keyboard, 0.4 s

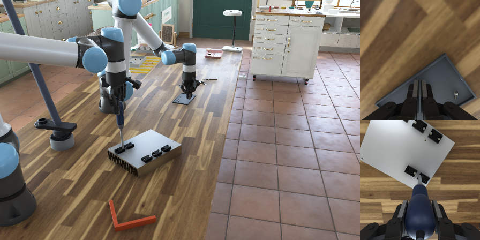R -238 536 1155, 0 100 -2, -22 -2 -98, 34. L 52 741 1764, 0 100 0, -86 0 -50, 3. Camera 781, 0 46 89, 100 0 0

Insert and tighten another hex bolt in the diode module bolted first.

R> a1 f4 x10 L> a1 f7 w3 z4
